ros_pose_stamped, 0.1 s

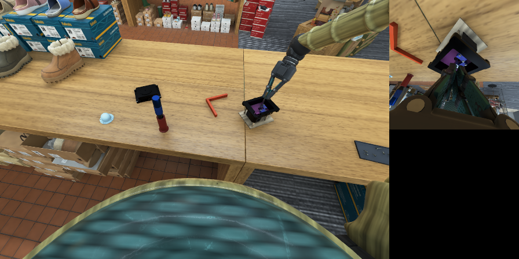R 721 -309 133, -44 40 -80, -66 -75 0, 5. Base. Camera 123 3 653, 59 3 -81, 6 -100 0
pose: {position: {x: 0.7209, y: -0.3090, z: 0.1333}, orientation: {x: -0.889, y: 0.335, z: 0.292, w: 0.113}}
gripper: {position: 0.0054}
base: {forward: 0.0000, left: 0.0000, turn_left: 0.000}

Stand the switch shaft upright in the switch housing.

pose: {position: {x: 0.7207, y: -0.3096, z: 0.1279}, orientation: {x: -0.889, y: 0.335, z: 0.292, w: 0.114}}
gripper: {position: 0.0001}
